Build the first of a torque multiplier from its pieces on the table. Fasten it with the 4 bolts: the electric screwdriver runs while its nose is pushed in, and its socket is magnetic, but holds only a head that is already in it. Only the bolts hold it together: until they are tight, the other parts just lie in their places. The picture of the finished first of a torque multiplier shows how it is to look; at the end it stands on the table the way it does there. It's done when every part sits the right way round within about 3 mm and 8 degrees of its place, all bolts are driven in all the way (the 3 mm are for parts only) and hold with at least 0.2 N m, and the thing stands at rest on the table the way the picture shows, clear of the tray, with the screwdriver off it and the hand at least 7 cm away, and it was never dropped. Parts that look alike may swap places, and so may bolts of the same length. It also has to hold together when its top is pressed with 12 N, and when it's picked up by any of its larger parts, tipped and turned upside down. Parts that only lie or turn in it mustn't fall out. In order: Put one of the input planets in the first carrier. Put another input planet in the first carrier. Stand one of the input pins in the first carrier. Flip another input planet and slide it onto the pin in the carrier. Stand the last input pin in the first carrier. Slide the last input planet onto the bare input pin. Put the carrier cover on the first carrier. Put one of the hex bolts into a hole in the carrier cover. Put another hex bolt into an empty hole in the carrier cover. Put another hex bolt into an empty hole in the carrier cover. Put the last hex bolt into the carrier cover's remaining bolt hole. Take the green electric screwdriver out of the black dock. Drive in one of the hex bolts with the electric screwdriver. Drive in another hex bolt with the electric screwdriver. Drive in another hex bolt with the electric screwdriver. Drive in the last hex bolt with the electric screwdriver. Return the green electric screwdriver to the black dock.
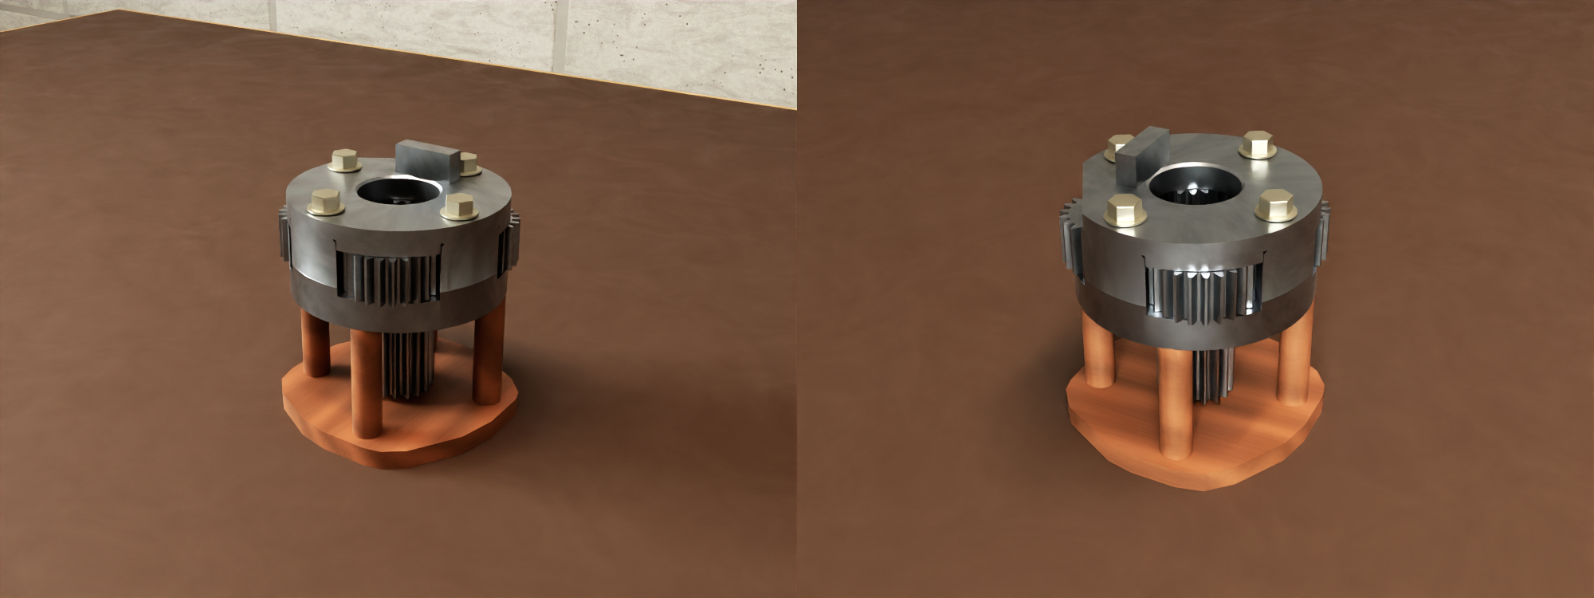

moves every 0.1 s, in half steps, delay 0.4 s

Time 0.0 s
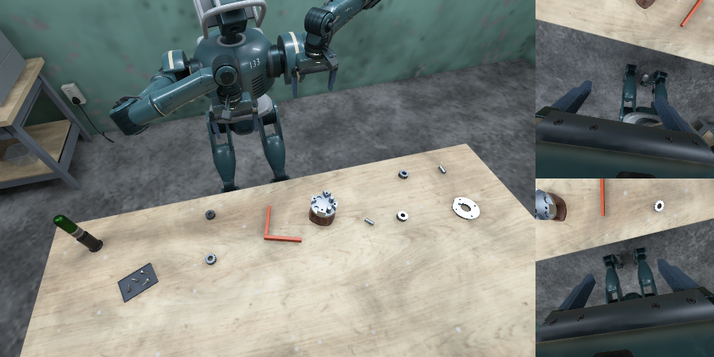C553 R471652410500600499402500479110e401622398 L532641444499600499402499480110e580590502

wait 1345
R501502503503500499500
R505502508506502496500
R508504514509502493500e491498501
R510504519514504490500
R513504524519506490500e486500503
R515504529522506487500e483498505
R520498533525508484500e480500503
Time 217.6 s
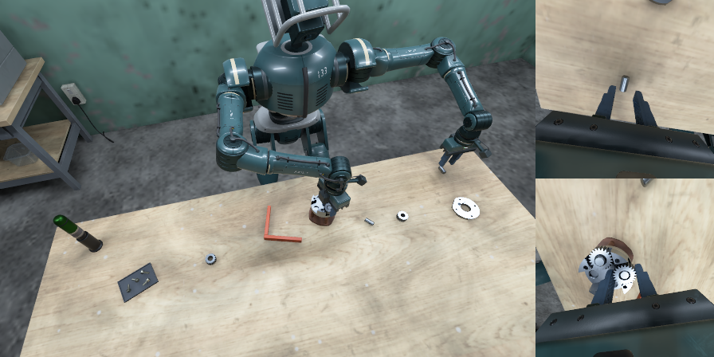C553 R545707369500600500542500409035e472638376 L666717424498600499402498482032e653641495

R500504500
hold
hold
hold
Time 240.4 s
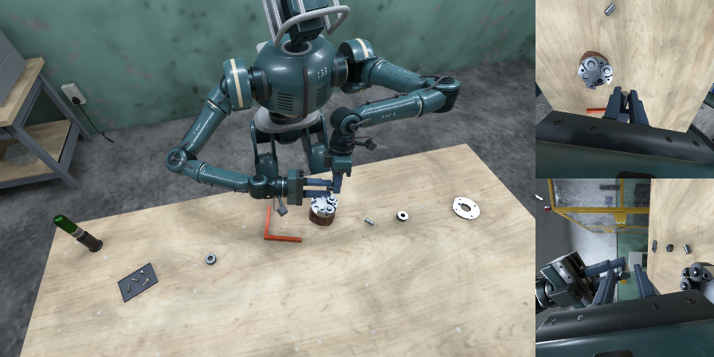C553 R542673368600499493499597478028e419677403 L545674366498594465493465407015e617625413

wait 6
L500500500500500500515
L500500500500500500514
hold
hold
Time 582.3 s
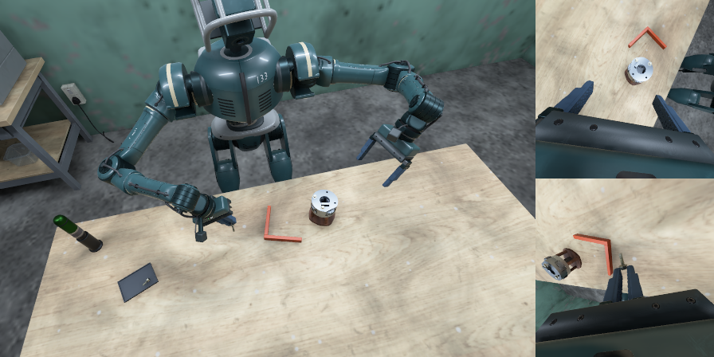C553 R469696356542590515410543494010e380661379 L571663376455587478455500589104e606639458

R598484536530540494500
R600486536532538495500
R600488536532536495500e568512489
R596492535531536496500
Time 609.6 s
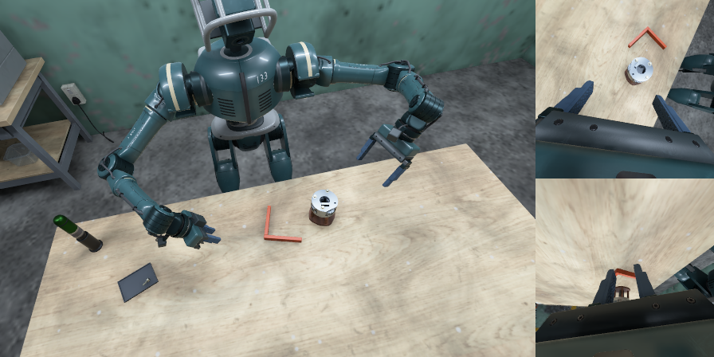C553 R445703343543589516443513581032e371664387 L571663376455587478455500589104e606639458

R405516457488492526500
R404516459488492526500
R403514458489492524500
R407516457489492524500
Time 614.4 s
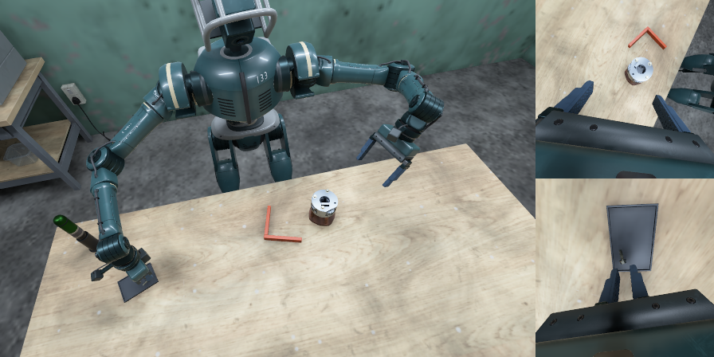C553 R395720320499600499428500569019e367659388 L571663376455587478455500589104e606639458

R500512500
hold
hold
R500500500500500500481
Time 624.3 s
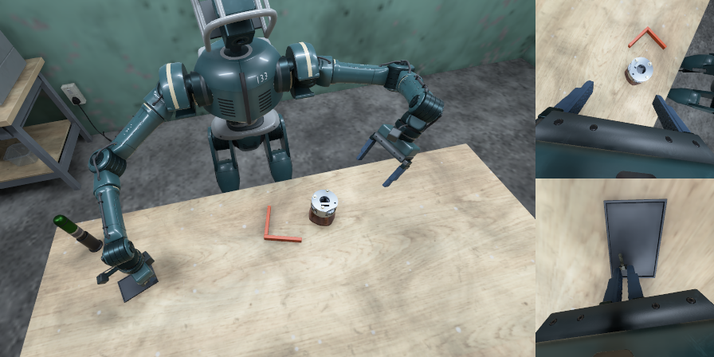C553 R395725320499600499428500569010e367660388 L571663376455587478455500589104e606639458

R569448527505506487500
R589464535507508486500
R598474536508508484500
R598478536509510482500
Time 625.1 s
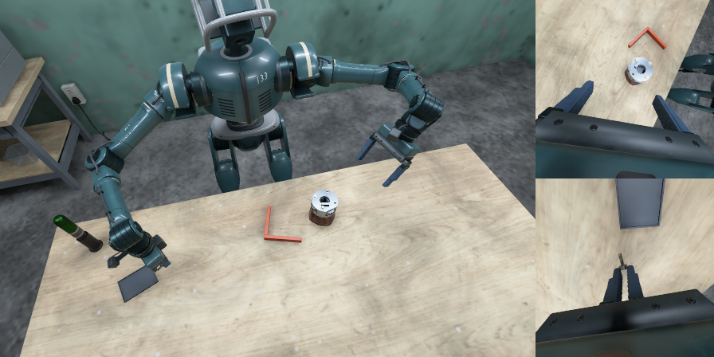C553 R417707328513599504433506574010e368659387 L571663376455587478455500589104e606639458

R598476536508508484500
R598476536510510484500
R598476536511510483500
R597476538511508483500e538510482
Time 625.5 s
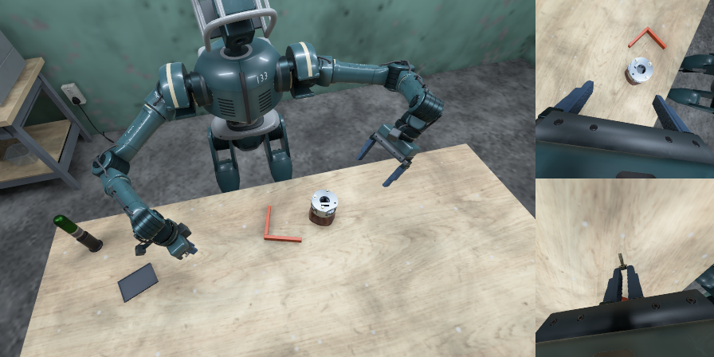C553 R439702336526596510439508579010e374662383 L571663376455587478455500589104e606639458

R597476538511508483500
R597474538511508483500
R597474538510508484500
R598474536510508484500
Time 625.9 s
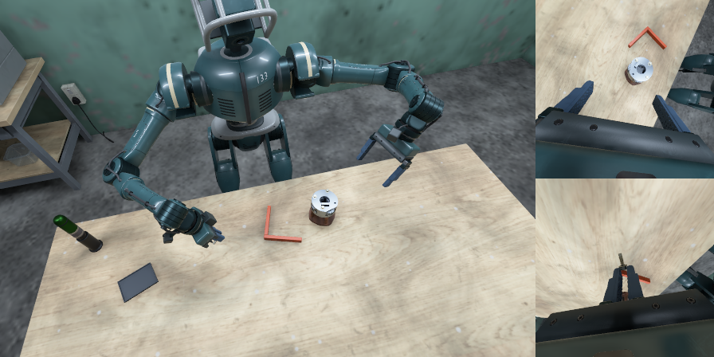C553 R461697345539591515446509584010e383665379 L571663376455587478455500589104e606639458

R598476536513506483500
R596476535513506483500
R595474537512508485500
R597474538512508485500
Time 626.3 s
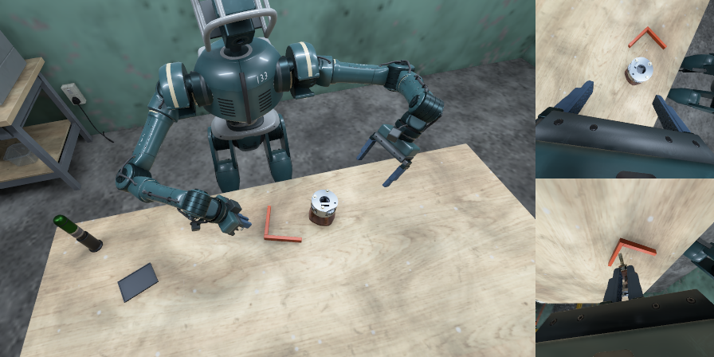C553 R483691353550584519453508588010e394668376 L571663376455587478455500589104e606639458

R598474536513508483500
R594474534513506483500e560506499
R586476532511506487500
R571480526509506488500
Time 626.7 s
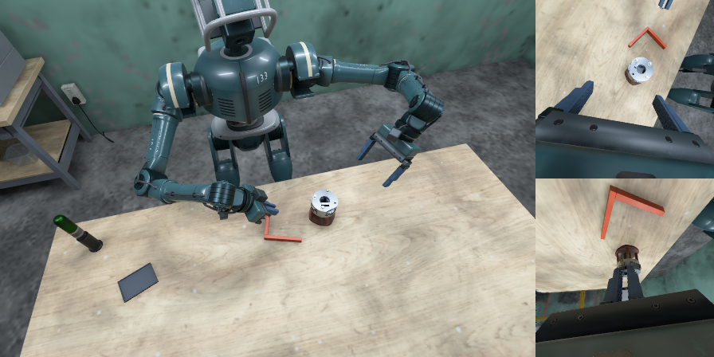C553 R505685361561576524458505591010e408671374 L571663376455587478455500589104e606639458

R549486518505504491500
R526492510504502495500
hold
R503500499
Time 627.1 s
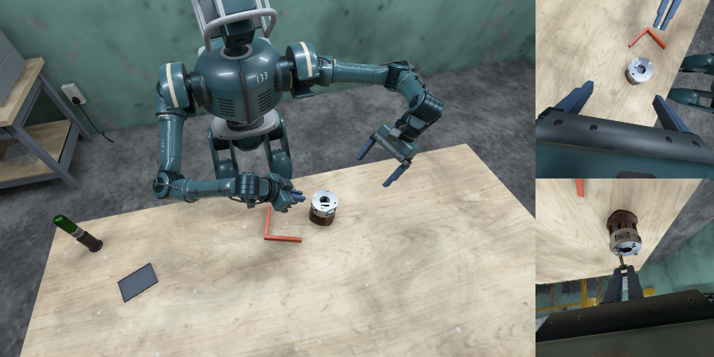C553 R525680369570566527463501593010e421673374 L571663376455587478455500589104e606639458

R500500500
hold
hold
B500502500
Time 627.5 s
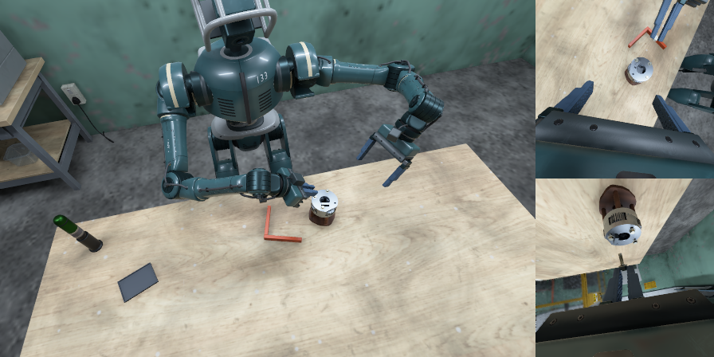C553 R530679371572563528465499594010e424673375 L571663376455587478455500589104e606639458

B500508500
B500516500
B500523500
B500528500
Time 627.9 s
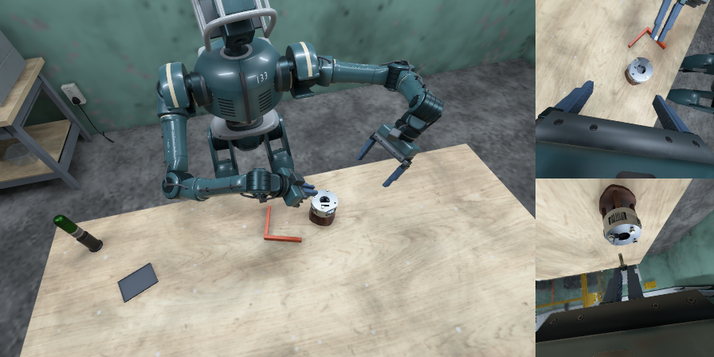C553 R530678371572563528464500593010e424673375 L572663376455587478455500589104e607639458

B500531500
B501531500
B501528500
B500523500
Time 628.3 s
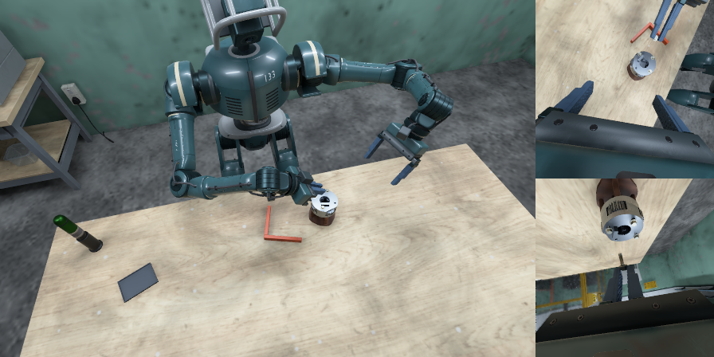C553 R540679373572563528464500593010e433673377 L581663378455587478455500589104e616639460

B500517500
B500510500
hold
hold
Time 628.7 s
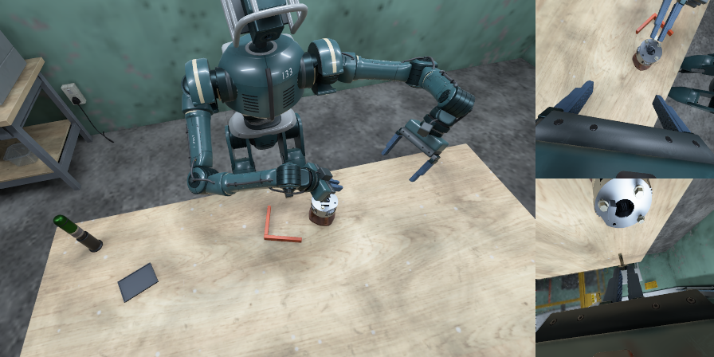C553 R552679375572563528464499593010e446673379 L593664380455586478455500589104e628639462

hold
hold
hold
hold
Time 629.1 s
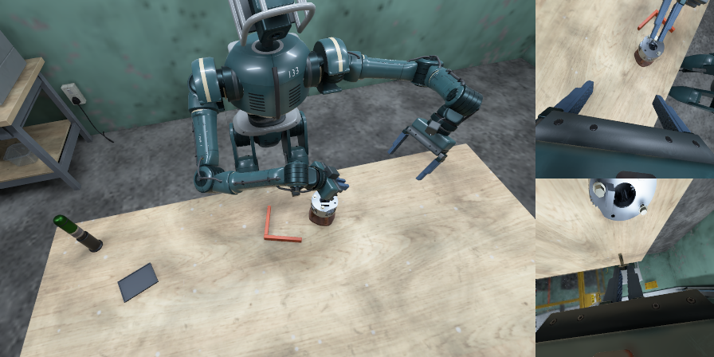C553 R554678376572563528464500593010e448673380 L596663381455587478455500589104e630639463

hold
hold
hold
hold
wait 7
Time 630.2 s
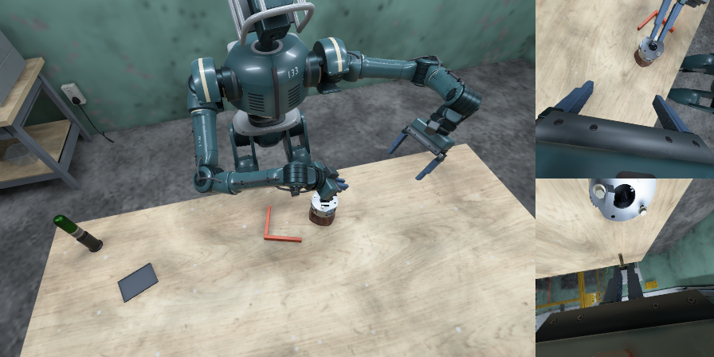C553 R554678376572563528464500593010e448673380 L596663381455587478455500589104e630639463

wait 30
R500502500
R500514500 L500500500503496499500
R498532499 L502500501505490498500
R497552501 L503502499508482495500
R497564501 L504502499510476491500
R497554501 L504502499512470491500
R498536499 L504500499512468491500
L504500501510466491500
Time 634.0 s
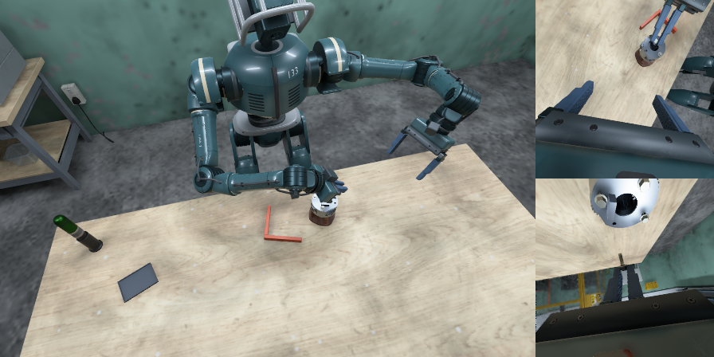C553 R554685376572563528464500593010e447676382 L596664381459588478448497586104e630639462

R500504500 L504502501510466491500
L504502499510466491500
L504502499508466490500
L504500499505468491500
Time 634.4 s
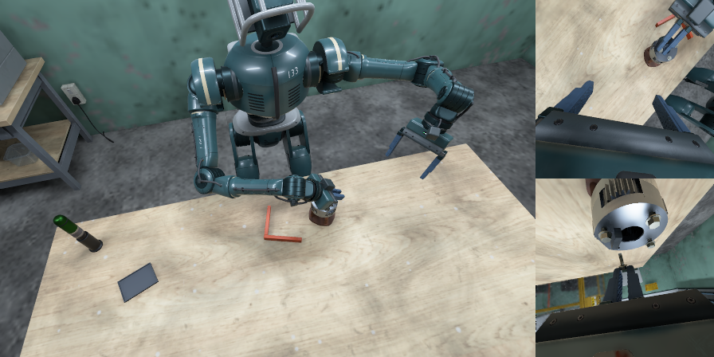C553 R554694376572563528464499593010e446680384 L597664381471593477429495570104e630638461

L504500499505472493500
R500500500 L502500501502480494500
L500500500501490496500
L500500500501496498500
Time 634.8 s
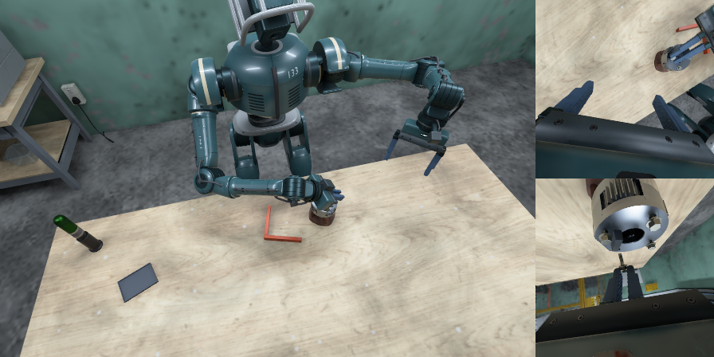C553 R554694376572563528464500593010e446680384 L597664381484596476413497549104e630638459

hold
hold
hold
hold
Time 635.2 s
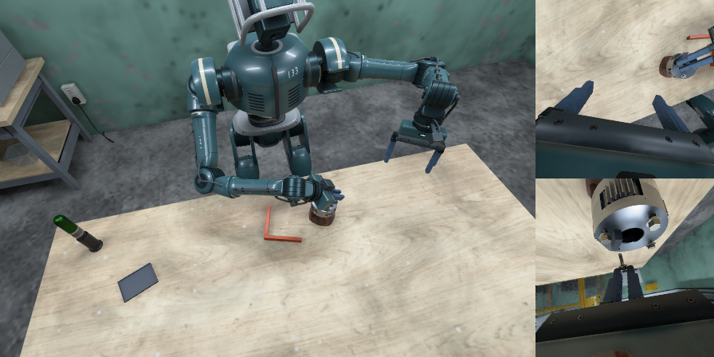C553 R554694376572563528464500593010e446680384 L598664381489596476408499540104e630638458

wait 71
R500502500
R503506499
R503508499
R503508499
R500506500
R500504500501500496500
R498502499506500489500
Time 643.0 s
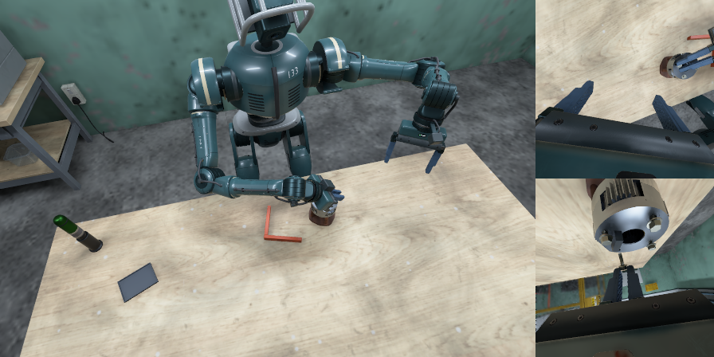C553 R554695376572563528464499593010e446680384 L598664381489596476408499540104e630638458

R496500499509500482500
R494502498508500477500
R494502498509500476500
R494502498510500478500
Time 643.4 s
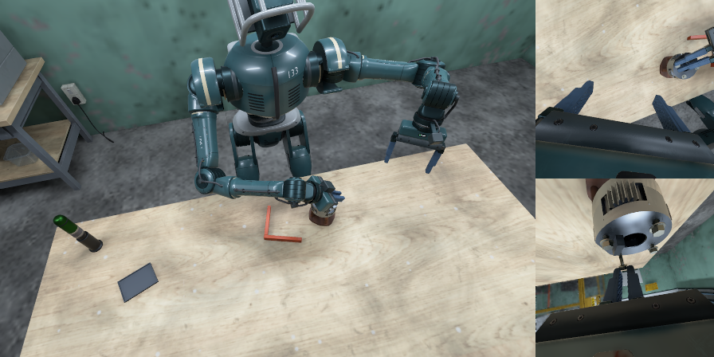C553 R554696376574561529464499593010e445682386 L598664381489596476408499540104e630638458

R496502499510500478500
R496502501508500477500
R496502499508500477500
R494504498508500477500
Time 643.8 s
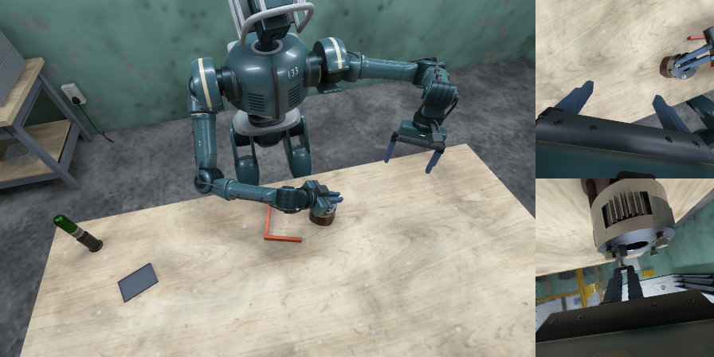C553 R553696375583546532464499593010e442689391 L598664381489596476408499540104e630638458

R496504499507500481500
R498506499503500491500
R500506500
R500504500
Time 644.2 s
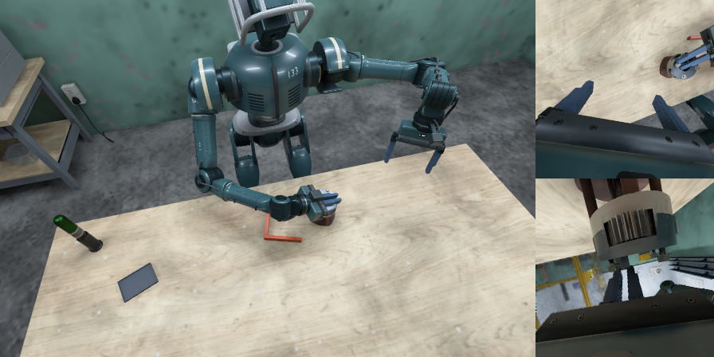C553 R552696375589529535464499593010e441694397 L598664381489596476408499540104e630638458

hold
hold
hold
R500500500500500500514
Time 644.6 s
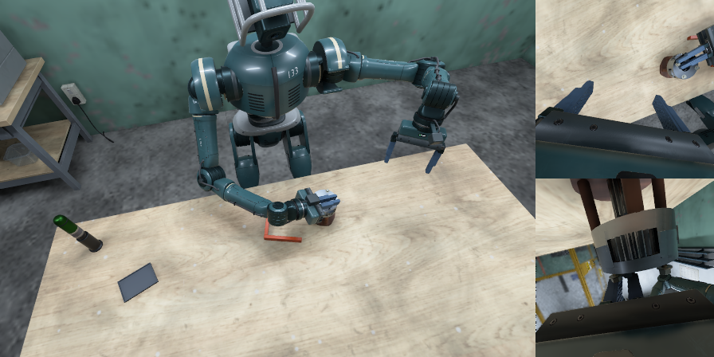C553 R552698374591522535464499593010e442696399 L598664381489596476408499540104e630638458

R500500500500500500507
R500498500
hold
hold
hold
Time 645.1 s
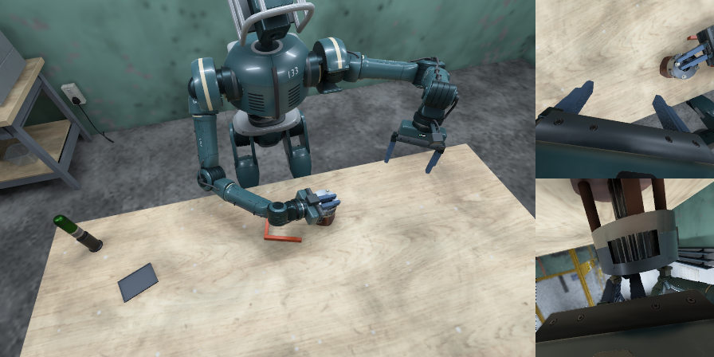C553 R551698375591522535464499593017e442696399 L598664381489596476408499540104e630638458

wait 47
E497500
E479500
E449500
E416500
E392500
E383500
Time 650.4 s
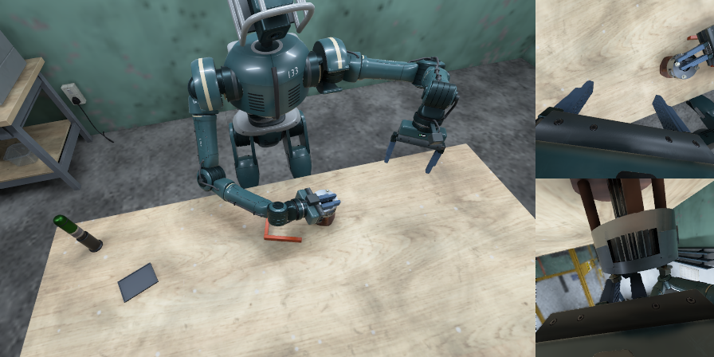C553 R551697375591522535464499593017e442696399 L598664381489596476408499540104e630638458

E392500
E417500
E451500
hold
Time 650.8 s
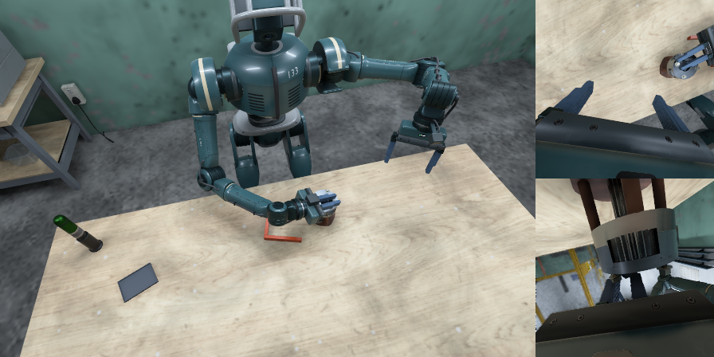C553 R551697375591522535464499593017e442696399 L598664381489596476408499540104e630638458

hold
hold
hold
hold
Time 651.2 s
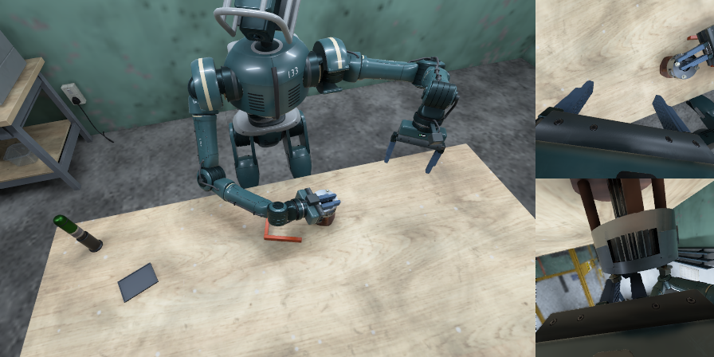C553 R551697375591522535464499593017e442696399 L598664381489596476408499540104e630638458

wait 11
R500498500
R496488500
R490474497
R474454489
R455442484498500501539
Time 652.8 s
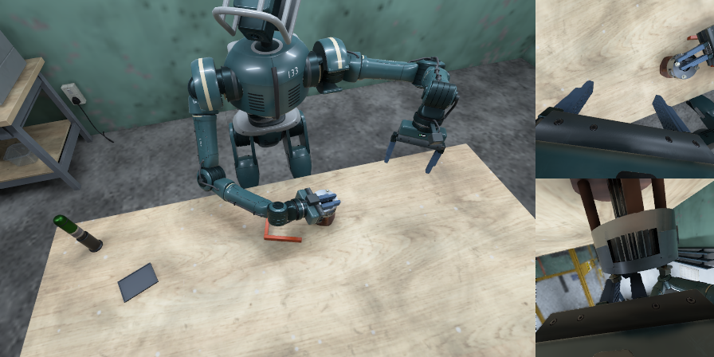C553 R551697375591522535464499593017e442696399 L598664381489596476408499540104e630638458

R429450483493498503500
R412466484485496506500e427474484
R403480485480494508500
R398488487477492512500
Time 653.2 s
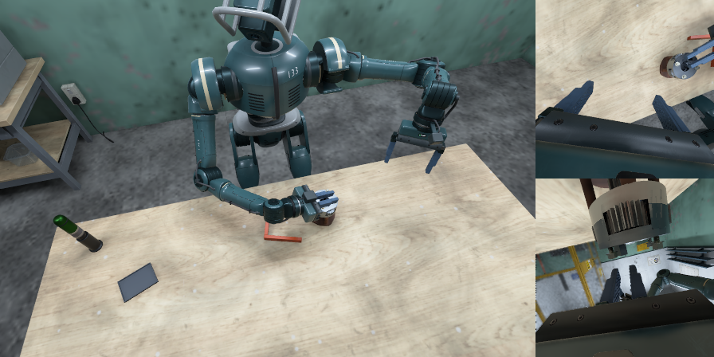C553 R546688372591523535464500593021e437693396 L598664381489596476408499540104e630638458

R397492490475492512500
R397494490474492510500
R396494488476490510500
R396494488477490512500
